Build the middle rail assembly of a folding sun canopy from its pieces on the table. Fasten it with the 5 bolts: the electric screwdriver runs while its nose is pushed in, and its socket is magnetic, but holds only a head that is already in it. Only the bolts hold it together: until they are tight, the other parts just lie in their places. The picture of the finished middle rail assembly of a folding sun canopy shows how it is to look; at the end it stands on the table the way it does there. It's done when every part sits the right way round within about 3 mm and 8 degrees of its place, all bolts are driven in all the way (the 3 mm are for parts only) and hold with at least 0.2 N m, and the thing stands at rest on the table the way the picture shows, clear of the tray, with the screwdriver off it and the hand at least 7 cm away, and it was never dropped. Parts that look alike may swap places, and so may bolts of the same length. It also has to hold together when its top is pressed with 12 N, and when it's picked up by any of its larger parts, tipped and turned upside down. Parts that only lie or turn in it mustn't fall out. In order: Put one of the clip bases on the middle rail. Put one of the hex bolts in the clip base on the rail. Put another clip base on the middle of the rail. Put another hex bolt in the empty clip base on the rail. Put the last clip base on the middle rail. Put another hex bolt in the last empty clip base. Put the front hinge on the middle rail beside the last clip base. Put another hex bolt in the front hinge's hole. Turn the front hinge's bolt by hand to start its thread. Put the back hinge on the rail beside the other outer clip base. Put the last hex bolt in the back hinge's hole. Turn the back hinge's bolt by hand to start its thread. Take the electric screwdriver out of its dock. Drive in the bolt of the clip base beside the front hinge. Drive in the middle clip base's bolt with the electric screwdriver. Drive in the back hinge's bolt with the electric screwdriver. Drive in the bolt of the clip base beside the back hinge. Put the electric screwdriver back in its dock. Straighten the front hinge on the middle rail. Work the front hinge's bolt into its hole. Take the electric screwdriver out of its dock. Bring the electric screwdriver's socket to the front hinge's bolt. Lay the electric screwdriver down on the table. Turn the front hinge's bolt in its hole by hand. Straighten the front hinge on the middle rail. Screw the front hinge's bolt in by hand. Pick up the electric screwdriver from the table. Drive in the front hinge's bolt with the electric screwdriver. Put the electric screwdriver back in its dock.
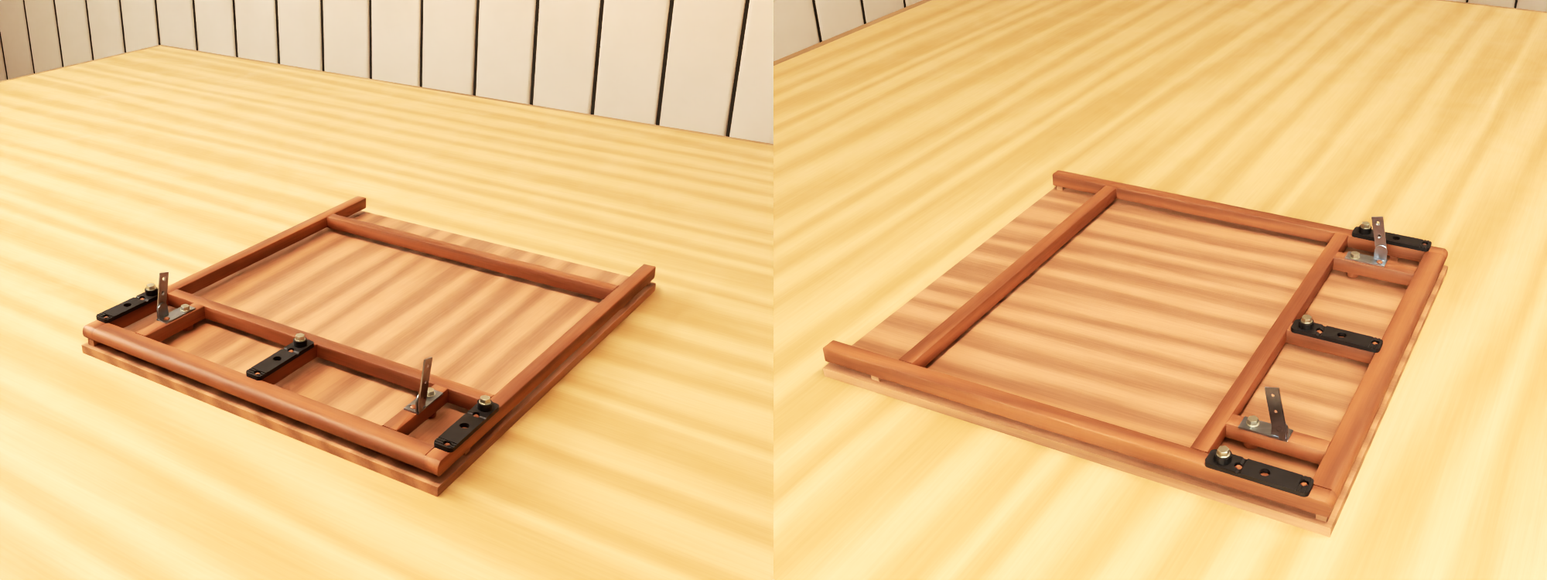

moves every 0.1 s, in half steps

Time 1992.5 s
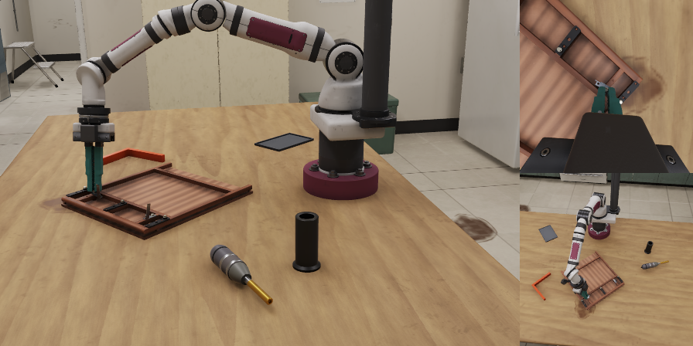C519 R409617564496597477400497507005

R505528495502494498500
hold
hold
R505528495500496498500
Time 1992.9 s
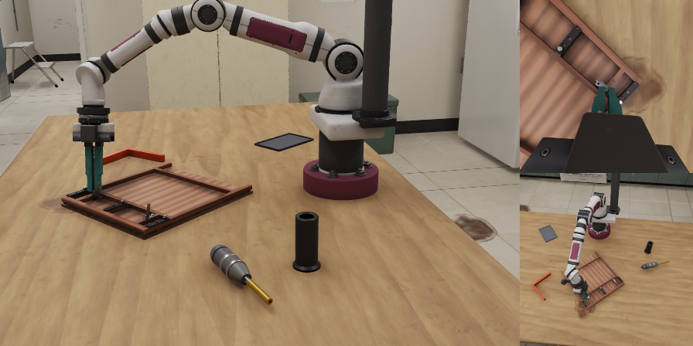C519 R409617564496597477400497506005

R505528495500494500500
hold
hold
R505528495502496498500
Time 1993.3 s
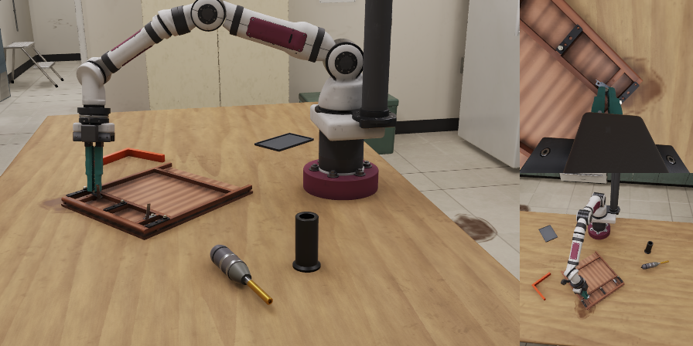C519 R409617564496597477400496504005

hold
R505528495500494498500
hold
hold
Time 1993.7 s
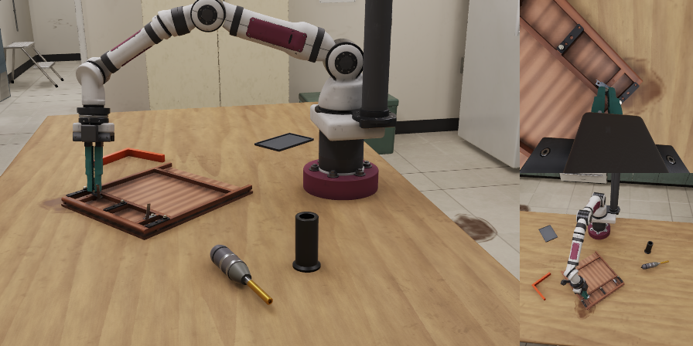C519 R409617564496597477400497502005

R505528495502496498500
hold
R503528495502496500500
R503528495502494500500
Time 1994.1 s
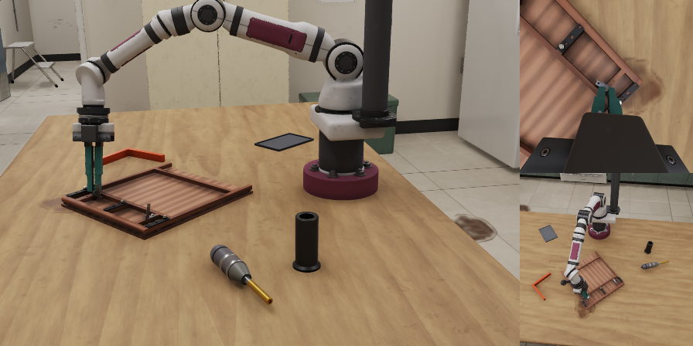C519 R409617564496597477400496501005

hold
hold
R505528495500496498500
hold
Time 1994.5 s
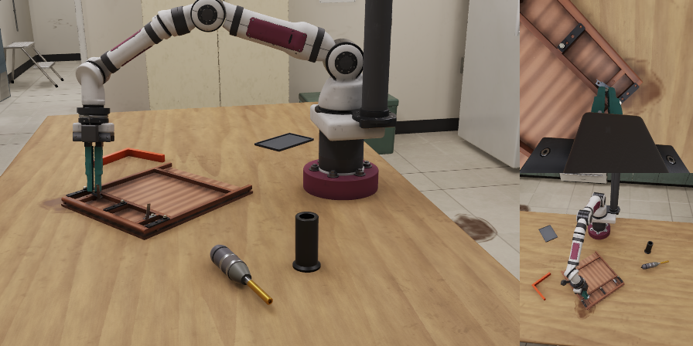C519 R409617564496597477400496500005

R503528495502494500500
hold
hold
R505528495500496498500
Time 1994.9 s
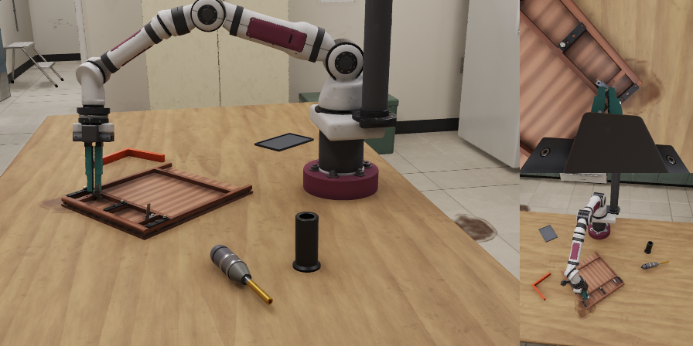C519 R409617564496597477400495498005

hold
R505528495502496498500
R505528495502496500500
R505528495500494500500
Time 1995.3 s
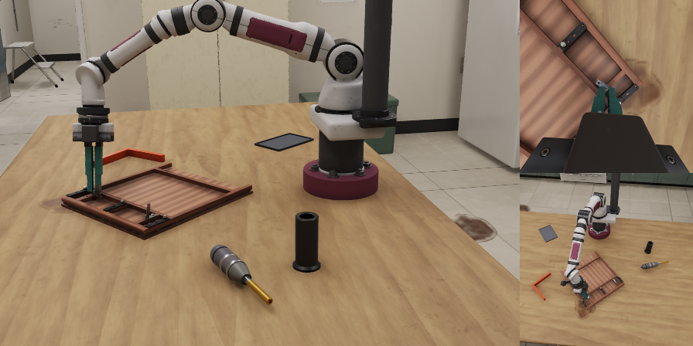C519 R409617564496597477400495497005

hold
R505528495502496498500
R505528495502496498500
hold
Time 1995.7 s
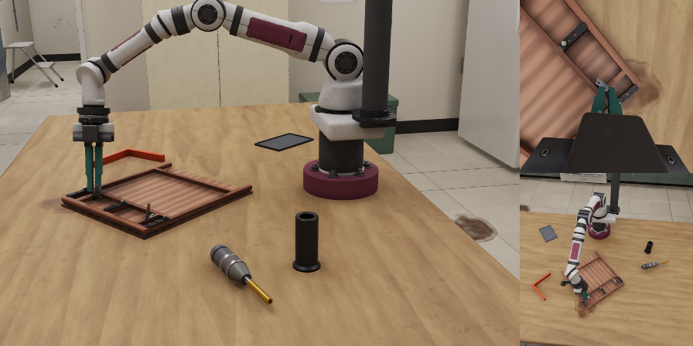C519 R409617564496597477400494495005

R505528495500496498500
R505528495502494498500
hold
hold
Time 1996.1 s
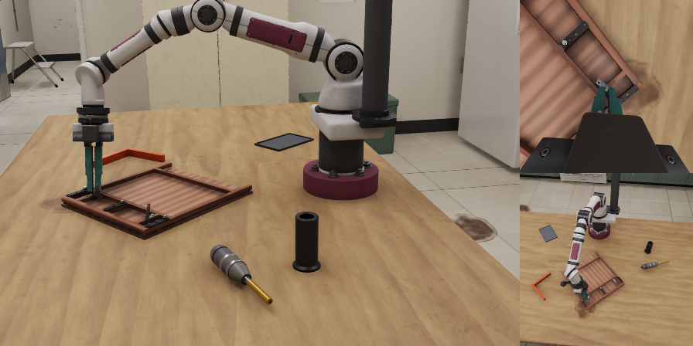C519 R409617564496597478400494493005

R505528495500496500500
hold
R505528495502494498500
hold
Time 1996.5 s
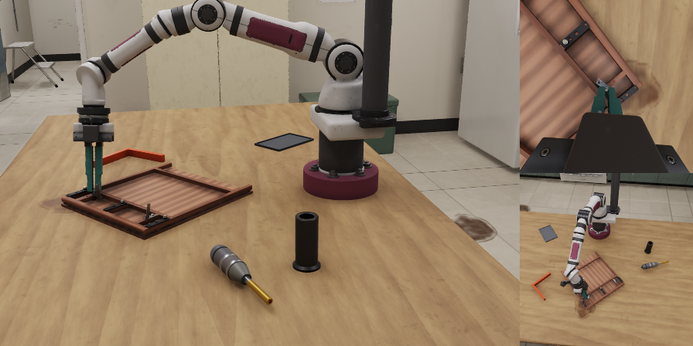C519 R409617564496597477401494492005

R505528495502496498500
hold
R505528495502496498500
hold
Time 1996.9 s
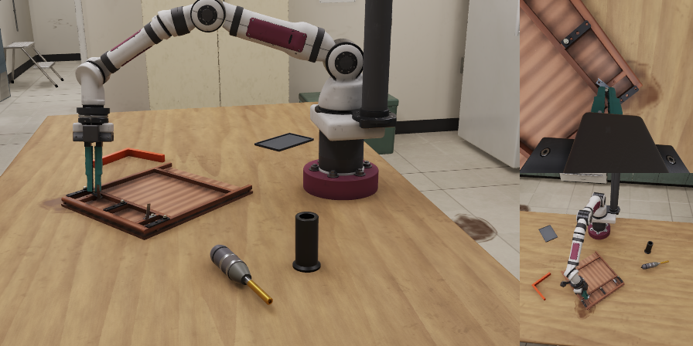C519 R409617564496597477401494490005

R505528495502496500500
hold
R505528495500498498500
hold
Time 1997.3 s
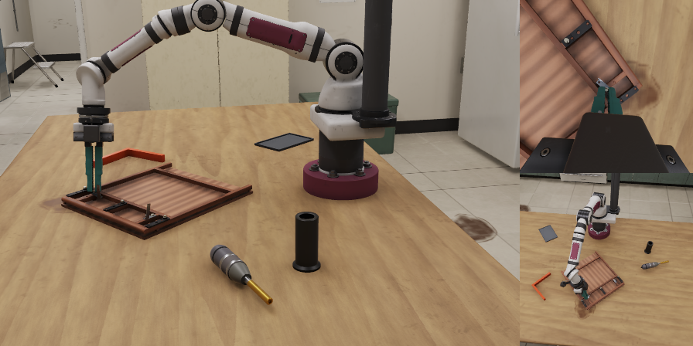C519 R409617564496597477401493489005

hold
hold
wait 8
R505528495502500498509
R507520497
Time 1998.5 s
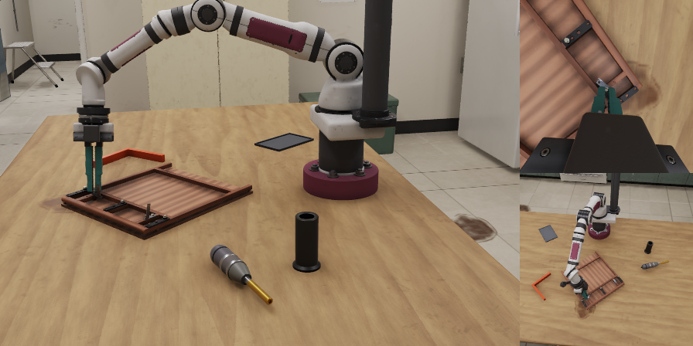C519 R409617564496597477401493489005

R506512499501502496500
R506510499500520492500
R507508497499540487500
R507510497500534490500
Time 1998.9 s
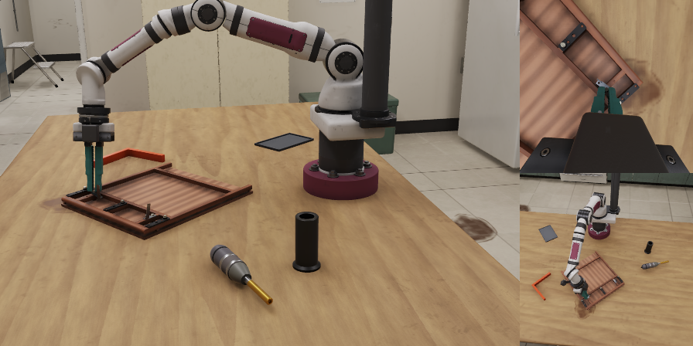C519 R409617564496597477400496503005

R507510497499516494500
hold
hold
hold
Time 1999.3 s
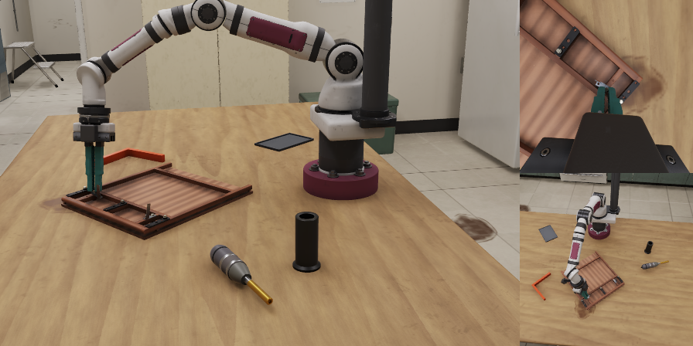C519 R409617564496597477401498510005

R504510499501500496490
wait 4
R505512497
R505514497
R505518497
R505520495
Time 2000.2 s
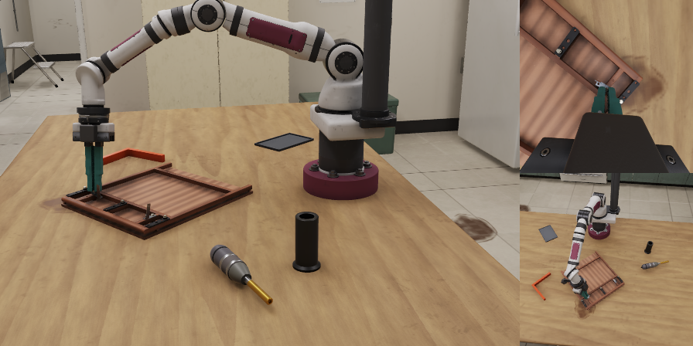C519 R409617564496597477401499510005

R503524495
R503526495
hold
hold
hold
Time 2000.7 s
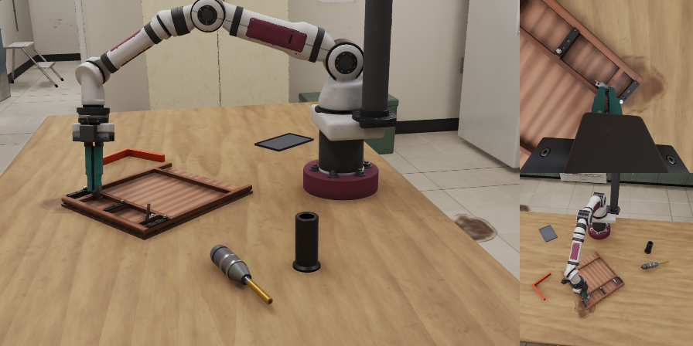C519 R409617564497597477401499510005

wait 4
R503526495500498500500
hold
hold
R505526495502496498500
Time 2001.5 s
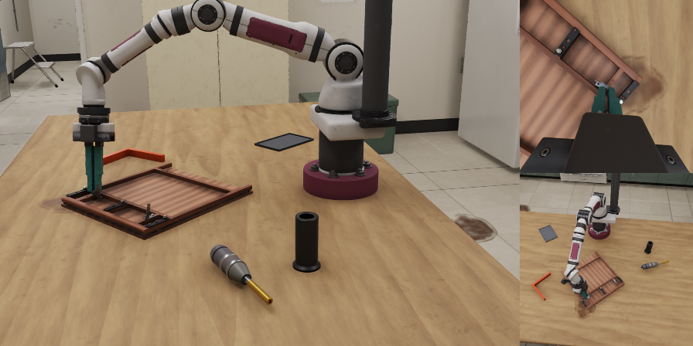C519 R409617564496597477400498510005

hold
R505526495500496498500
R503526495500496498500
hold
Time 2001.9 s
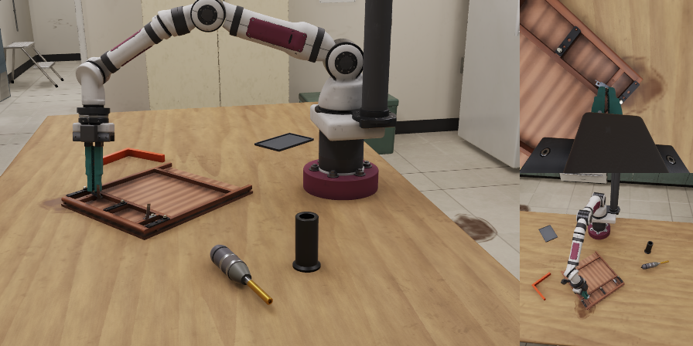C519 R409617564496597477400498508005

R503526495502496500500
hold
hold
R504526493500496498500
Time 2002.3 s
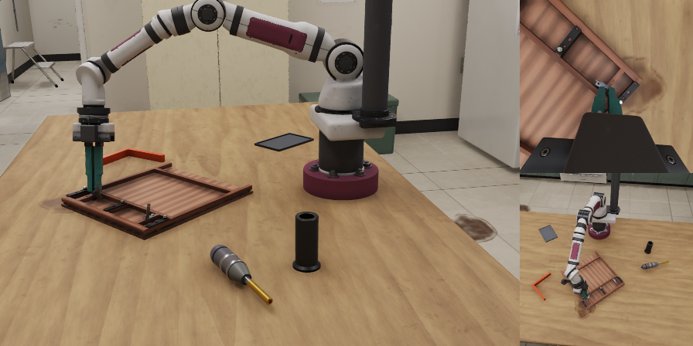C519 R409617564496597477400497507005

hold
R504526493500496500500
R504526493500496500500
hold
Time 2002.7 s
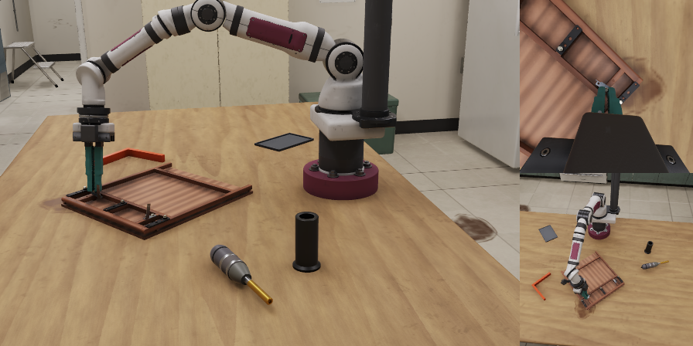C519 R409617564496597477400497505005

R504526493500496498500
R503526495
R503526495500496500500
hold
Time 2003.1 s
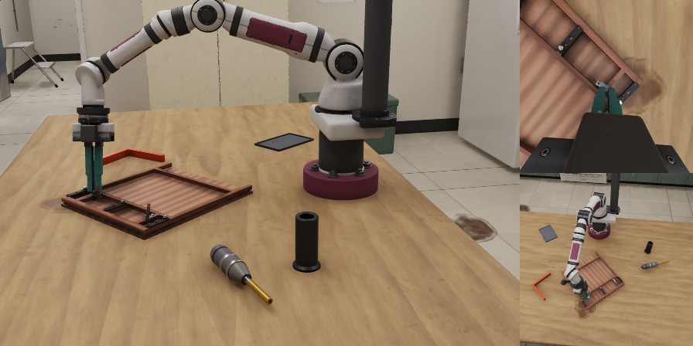C519 R409617564496597477400497504005

R504526493502496500500
hold
R504526493500494498500
hold
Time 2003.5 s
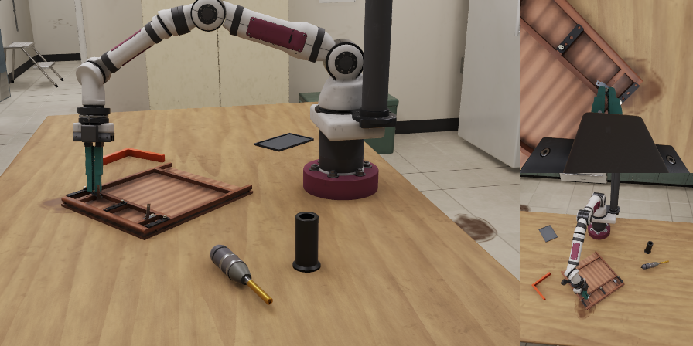C519 R409617564496597478400497502005

R504526493500496500500
R504526493500496500500
hold
R504526493500496498500
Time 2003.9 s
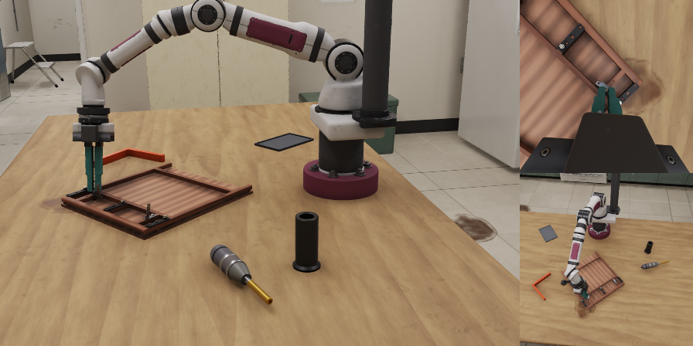C519 R409617564496597477400496501005

R503526495500496500500
R503526495500494500500
hold
hold
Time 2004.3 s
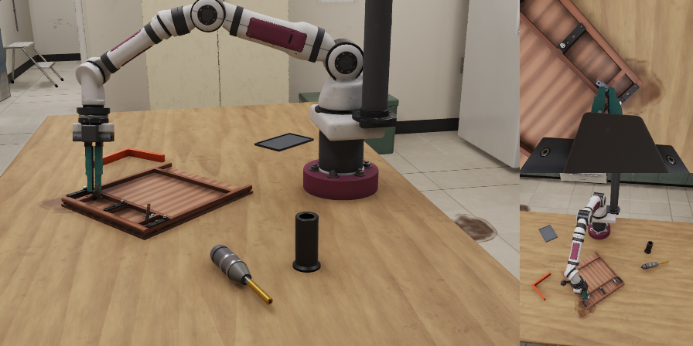C519 R409617564496597477400496499005

R506526493502496500500
hold
R506526493500496498500
R506526493500496498500
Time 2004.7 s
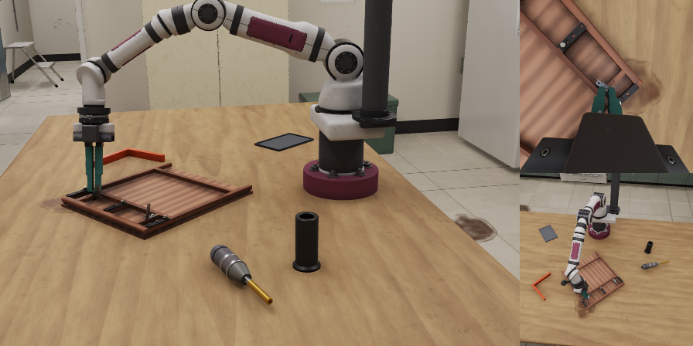C519 R409617564496597477400495498005

R506526493500494498500
hold
hold
R506524493500496498500
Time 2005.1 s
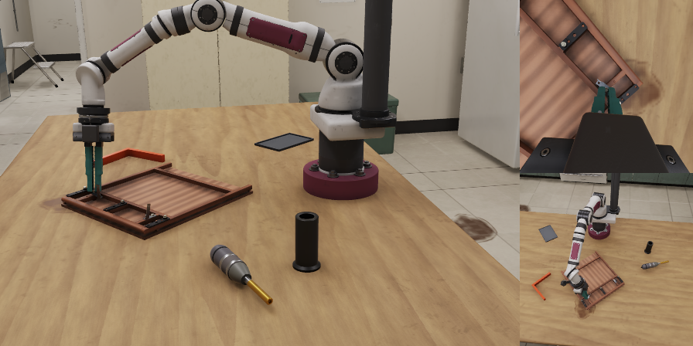C519 R409617564496597477400495496005

hold
R505526495500494500500
hold
R506526493500496498500
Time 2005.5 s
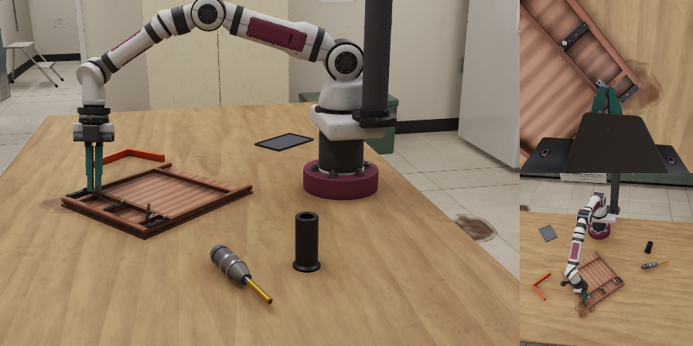C519 R409617564496597477400494494005

hold
R504526493502496498500
hold
R503526495500496498500
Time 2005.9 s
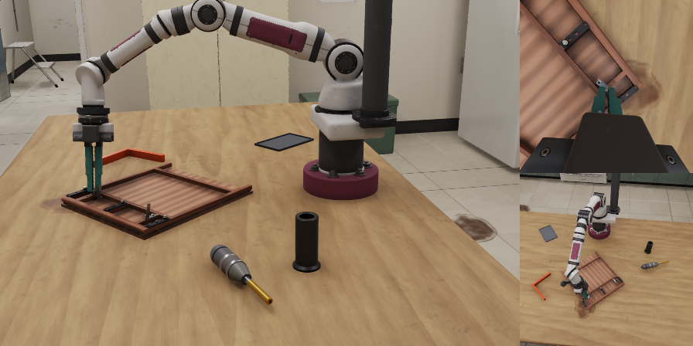C519 R409617564496597478400494493005

hold
R504526493500496500500
R504526493502496500500
hold
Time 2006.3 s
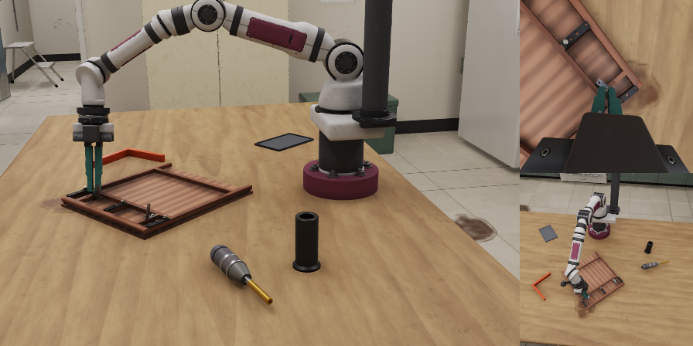C519 R409617564496597478401494491005

R503526495500496498500
hold
R503524495500496500500
R503526495502494500500
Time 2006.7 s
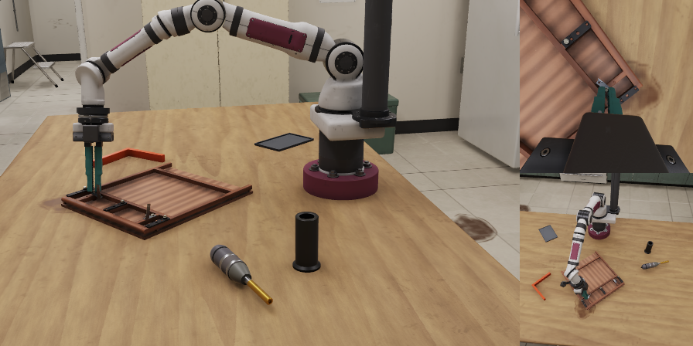C519 R409617564496597477401494490005

hold
hold
R503526495500496500500
hold
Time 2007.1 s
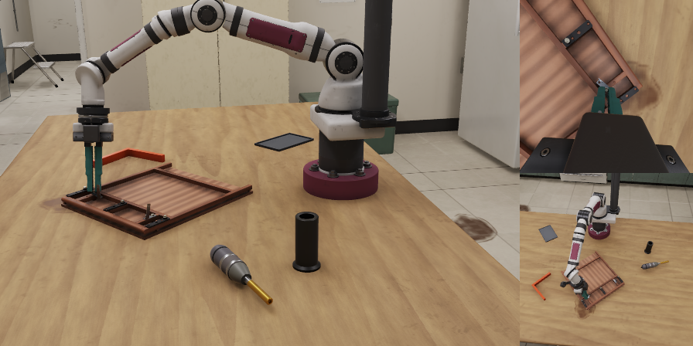C519 R409617564496597477401493488005

R503526495502496500500
hold
R503526495502494498500
hold
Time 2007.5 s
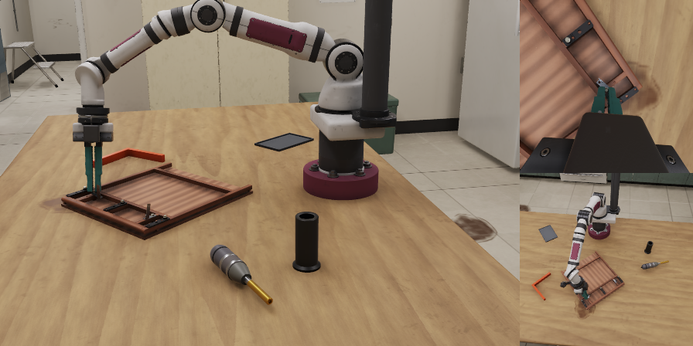C519 R409617564497597478401493486005

R505526495500496500500
R505526495500496500500
hold
R505526495502496498500
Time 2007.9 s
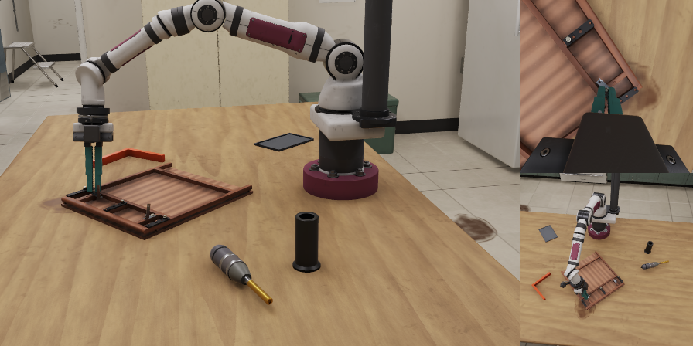C519 R409617564496597477401493486005

hold
R505526495500494500500
hold
hold
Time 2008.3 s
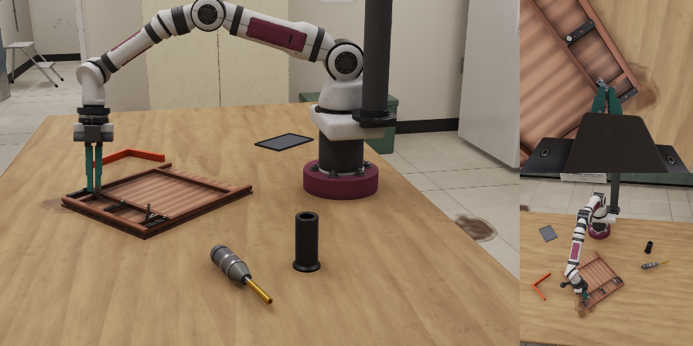C519 R409617564496597477402492484005

R505526495502496498500
hold
R505526495500494498500
hold
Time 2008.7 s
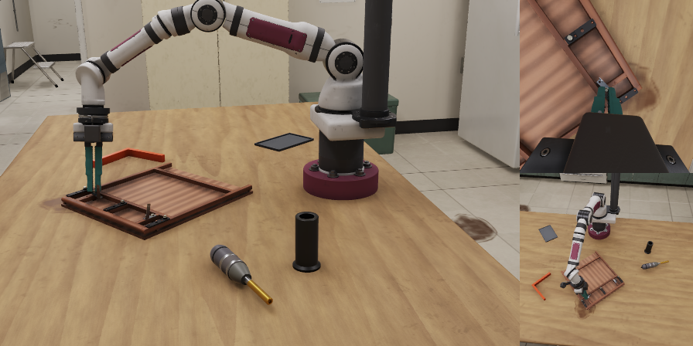C519 R409617564496597477402492482005

hold
R505524495502496498500
hold
R505524495500494500500
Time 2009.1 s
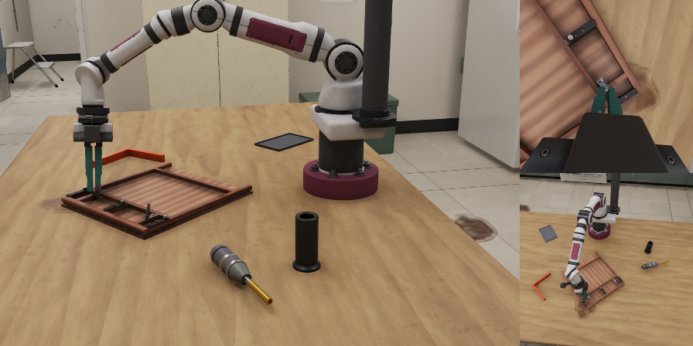C519 R409617564496597478402492481005

hold
hold
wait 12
R505522495500498498509
R505516497
